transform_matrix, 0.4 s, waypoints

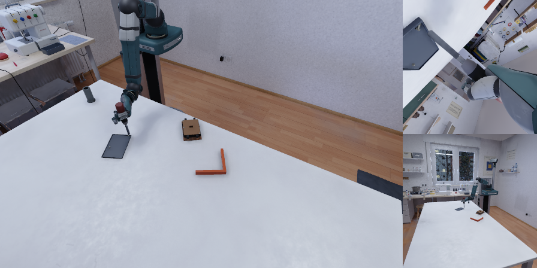R 268 -658 152, -29 -96 -2, 96 -29 7, 0, tips 35 65 102, 21 40 65, 5 40 64. Base. Camera 942 -1101 780, -31 63 -71, 89 46 2
matrix: 0.067 0.956 -0.287 0.268 -0.003 -0.287 -0.958 -0.658 -0.998 0.066 -0.016 0.152; gripper: 0.000; thumb: 0.035 0.065 0.102; index: 0.021 0.040 0.065; middle: 0.005 0.040 0.064
base: 0.000 0.000 0.000

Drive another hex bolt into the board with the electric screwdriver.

matrix: 0.074 0.946 -0.317 0.248 -0.007 -0.317 -0.948 -0.669 -0.997 0.072 -0.017 0.139; thumb: 0.034 0.066 0.102; index: 0.022 0.050 0.059; middle: 0.005 0.046 0.060
